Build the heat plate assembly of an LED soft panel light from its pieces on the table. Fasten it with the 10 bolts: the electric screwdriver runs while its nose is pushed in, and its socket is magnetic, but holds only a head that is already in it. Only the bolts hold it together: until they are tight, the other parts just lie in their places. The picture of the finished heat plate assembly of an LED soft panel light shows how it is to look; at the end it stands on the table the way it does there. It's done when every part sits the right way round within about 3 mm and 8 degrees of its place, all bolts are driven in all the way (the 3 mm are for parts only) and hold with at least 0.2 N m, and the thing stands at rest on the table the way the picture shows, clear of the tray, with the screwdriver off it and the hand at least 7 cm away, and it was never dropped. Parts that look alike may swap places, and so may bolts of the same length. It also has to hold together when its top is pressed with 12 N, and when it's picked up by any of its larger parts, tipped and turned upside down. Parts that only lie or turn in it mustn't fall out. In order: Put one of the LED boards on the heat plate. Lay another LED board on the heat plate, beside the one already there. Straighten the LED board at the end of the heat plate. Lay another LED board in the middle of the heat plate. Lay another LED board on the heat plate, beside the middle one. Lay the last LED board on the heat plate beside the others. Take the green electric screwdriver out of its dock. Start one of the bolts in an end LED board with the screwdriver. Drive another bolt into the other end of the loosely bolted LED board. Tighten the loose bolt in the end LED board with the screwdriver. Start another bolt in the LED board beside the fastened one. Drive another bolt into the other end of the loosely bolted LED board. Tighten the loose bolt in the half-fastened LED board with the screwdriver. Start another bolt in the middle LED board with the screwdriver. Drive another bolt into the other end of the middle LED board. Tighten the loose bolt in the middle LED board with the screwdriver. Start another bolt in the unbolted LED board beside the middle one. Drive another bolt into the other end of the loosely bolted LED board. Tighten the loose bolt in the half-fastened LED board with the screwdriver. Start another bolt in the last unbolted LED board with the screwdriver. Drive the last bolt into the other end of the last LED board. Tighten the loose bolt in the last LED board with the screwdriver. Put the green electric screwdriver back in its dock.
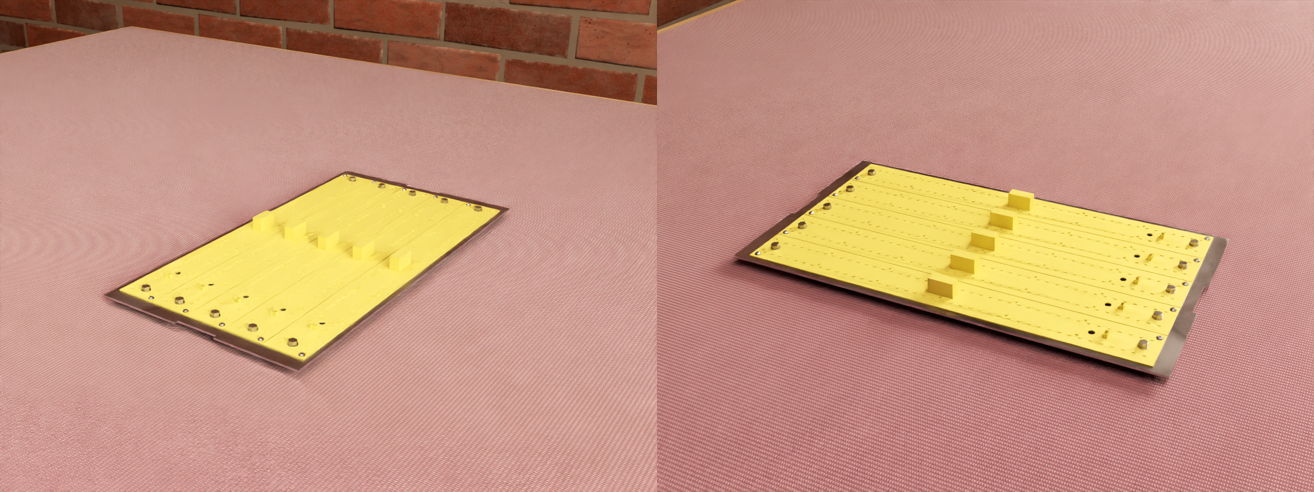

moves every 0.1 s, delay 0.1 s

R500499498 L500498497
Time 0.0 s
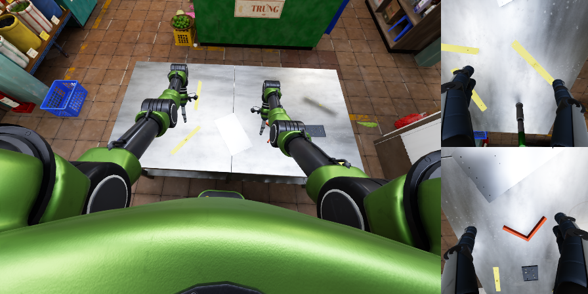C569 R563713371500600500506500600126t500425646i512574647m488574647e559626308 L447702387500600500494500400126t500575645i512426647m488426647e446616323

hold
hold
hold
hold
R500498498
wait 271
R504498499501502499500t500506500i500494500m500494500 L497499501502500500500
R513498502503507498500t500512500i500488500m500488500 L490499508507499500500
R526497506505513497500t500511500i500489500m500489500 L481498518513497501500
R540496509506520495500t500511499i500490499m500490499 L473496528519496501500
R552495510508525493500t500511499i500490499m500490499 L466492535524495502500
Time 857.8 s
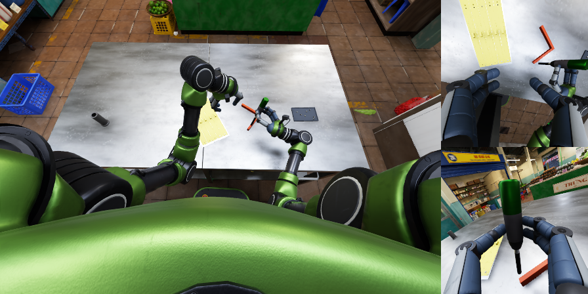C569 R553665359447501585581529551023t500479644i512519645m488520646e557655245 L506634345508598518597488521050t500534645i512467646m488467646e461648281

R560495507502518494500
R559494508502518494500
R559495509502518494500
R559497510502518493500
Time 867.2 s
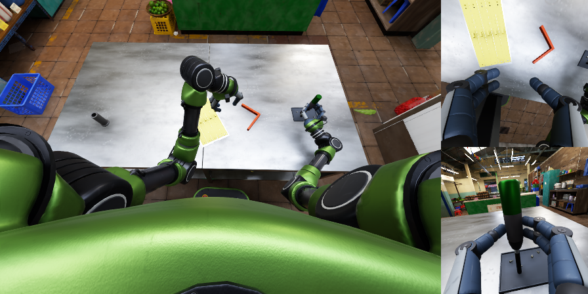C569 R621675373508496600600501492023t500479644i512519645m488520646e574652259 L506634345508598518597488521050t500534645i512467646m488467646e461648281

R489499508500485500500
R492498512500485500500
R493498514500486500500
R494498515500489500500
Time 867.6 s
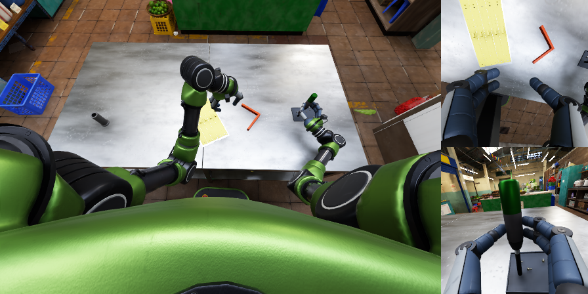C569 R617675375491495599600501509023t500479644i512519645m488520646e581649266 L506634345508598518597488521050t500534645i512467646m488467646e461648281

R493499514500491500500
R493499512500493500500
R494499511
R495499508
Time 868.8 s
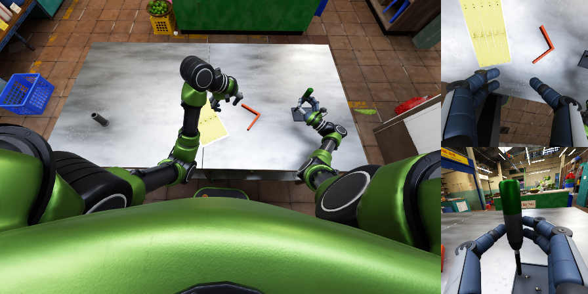C570 R613675383478496597597502523023t500479644i512519645m488520646e587643275 L506634345508598518597488521050t500534645i512467646m488467646e461648281

R499487499
R499489499
hold
hold
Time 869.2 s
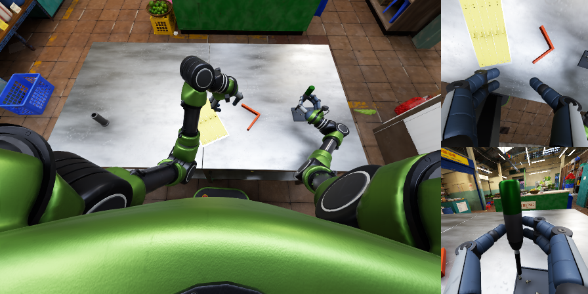C570 R613671383478496597597502523023t500479644i512519645m488520646e586644274 L506634345508598518597488521050t500534645i512467646m488467646e461648281

hold
hold
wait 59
R498495499500499499500
R496489499501499496500
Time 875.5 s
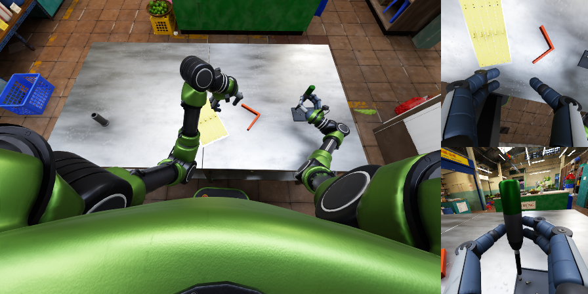C570 R613670383478496597597502523023t500479644i512519645m488520646e586644274 L506634345508598518597488521050t500534645i512467646m488467646e461648281

R492487498502498492500
R487490497503497487500
R483497495503495483500t500517494
R480502493504494479500
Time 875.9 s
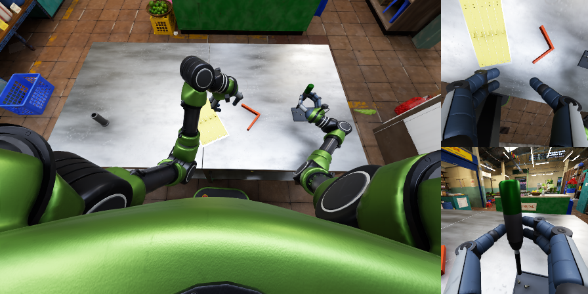C570 R611667382475496597596491525023t500479644i512519645m488520646e585645272 L506634345508598518597488521050t500534645i512467646m488467646e461648281

R480504492504493478500
R480505492504492477500
R481505491504492478500
R482506490505491478500
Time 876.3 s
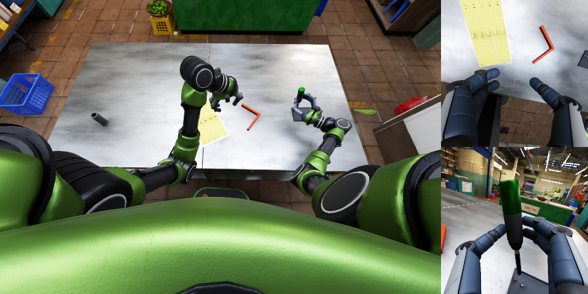C570 R604669380466499594588466532023t500479644i512519645m488519646e582647270 L506634345508598518597488521050t500534645i512467646m488467646e461648281

R482508489505490479500
R483510489505489479500
R485512489504489479500
R487513489504489479500
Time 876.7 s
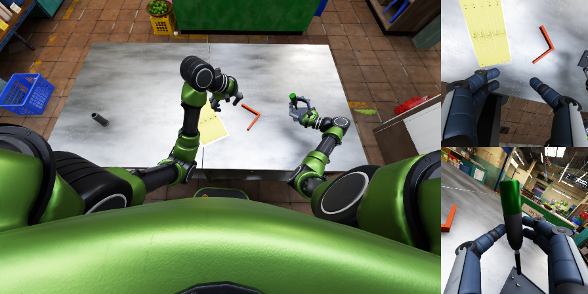C570 R598673377456504590573443538023t500479644i512519645m488519646e579648269 L506634345508598518597488521050t500534645i512467646m488467646e461648281

R488512488504488479500
R490512487504487480500
R491513487504486480500
R494513486504486480500
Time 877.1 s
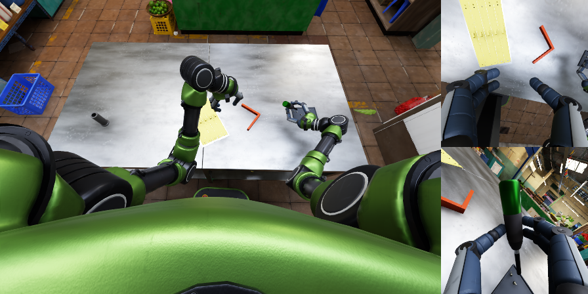C570 R594678372445512583551426544023t500479644i512519645m488519646e578649268 L506634345508598518597488521050t500534645i512467646m488467646e461648281

R495513486504486481500
R497513486503486481500
R498513486503485482500
R499512486502484482500t500518493
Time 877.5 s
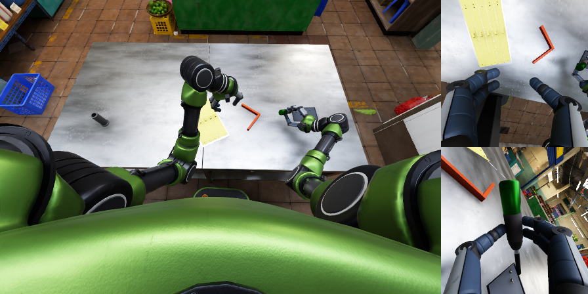C570 R593683368436522573525415547023t500479644i512519645m488519646e578649269 L506634345508598518597488521050t500534645i512467646m488467646e461648281

R501512486502484482500
R504511486502484482500
R506511487502483482500
R508510487501483483500
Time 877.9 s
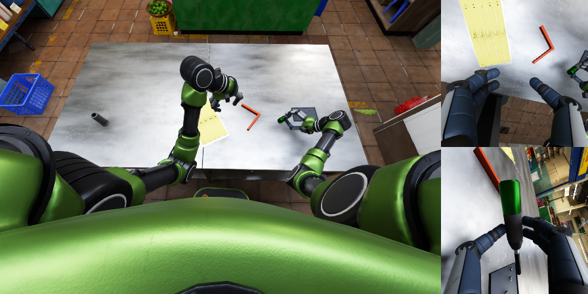C570 R593687364429533563501412547023t500479644i512519645m488519646e578648270 L506634345508598518597488521050t500534645i512467646m488467646e461648281

R509509488500482483500
R511507488500482484500
R512506489500482484500
R513506489499482484500
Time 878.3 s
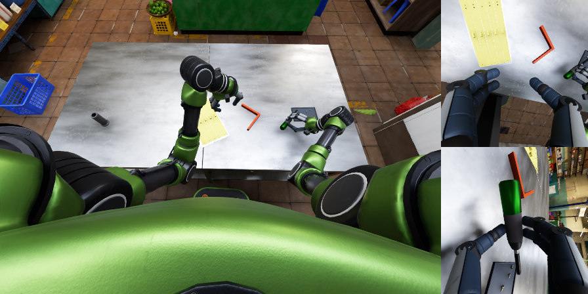C570 R597692359425548546471414543023t500479644i512519645m488519646e580647272 L506634345508598518597488521050t500534645i512467646m488467646e461648281

R514506489499482484500
R514505489498482484500
R515503490498481485500
R515501492497481485500
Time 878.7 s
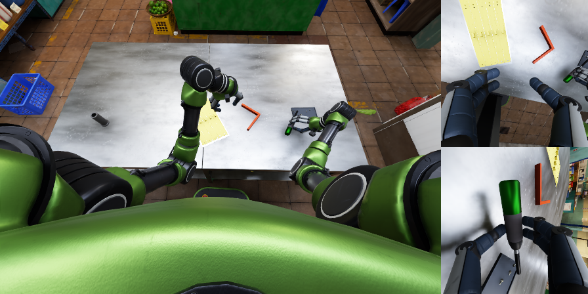C570 R601694355427561531450421536023t500479644i512519645m488519646e581646275 L506634345508598518597488521050t500534645i512467646m488467646e461648281

R515500493496481485500
R514498495495482485500
R514496497495481485500
R515495497495481486500
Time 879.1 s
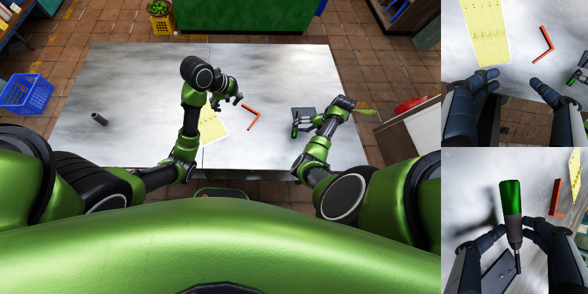C570 R608695352435575510428435524023t500479644i512519645m488519646e582644279 L506634345508598518597488521050t500534645i512467646m488467646e461648281

R515494498494481486500
R515493499493482486500
R515491500492482486500
R515490501492482486500
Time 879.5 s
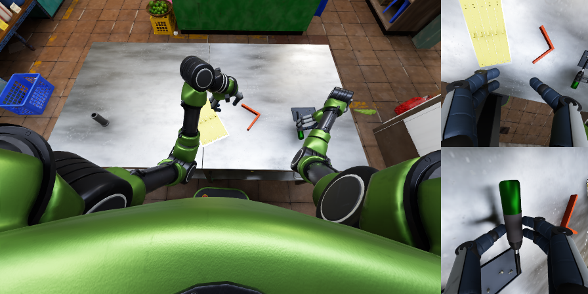C570 R613694352448585491415449511023t500479644i512519645m488519646e582641284 L506634344508598518597488521050t500534645i512467646m488467646e461648281

R514489502491482487500
R512488503491482487500
R512487505490482487500
R510486506489483487500
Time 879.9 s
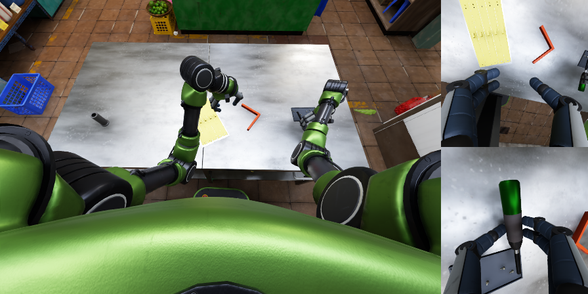C570 R619691352466590472407463496023t500479644i512519645m488519646e581638290 L506634344508598518597488521050t500534645i512467646m488467646e461648281

R509485507489484487500
R507485508489485488500
R506487508490486489500
R505490507491488490500
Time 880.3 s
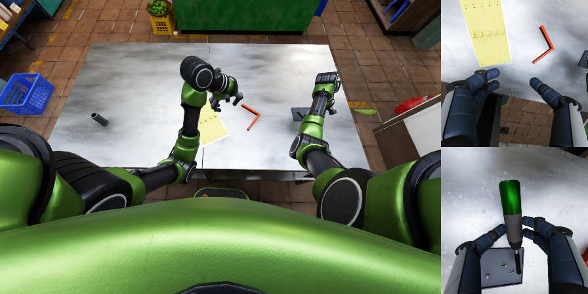C570 R622687354483589458405474484023t500479644i512519645m488519646e579635295 L506634344508598518597488521050t500534645i512467646m488467646e461648281

R503495505493491493500
R502504503495494495500
R500508501
R499507500
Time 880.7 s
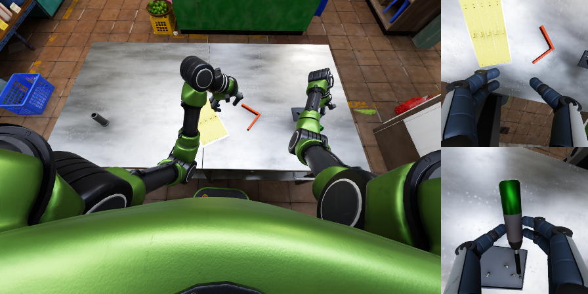C570 R625686356497585448405481474023t500479644i512519645m488519646e578632299 L506634344508598518597488521050t500534645i512467646m488467646e461648281

hold
hold
hold
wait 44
R499492500500499499500
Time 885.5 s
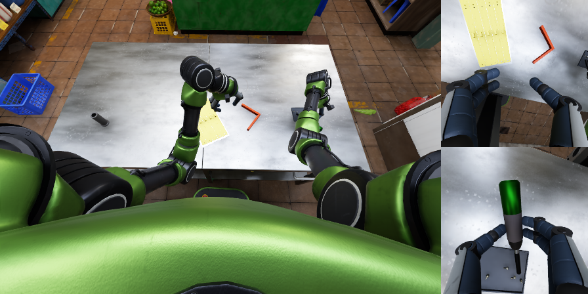C570 R624688356498585447405482474023t500479644i512519645m488519646e578632300 L506634344508598518597488521050t500534645i512467646m488467646e461648281

R499485502499497497500
R500481505497493494500
R501483508496489491500
R501486510494485488500
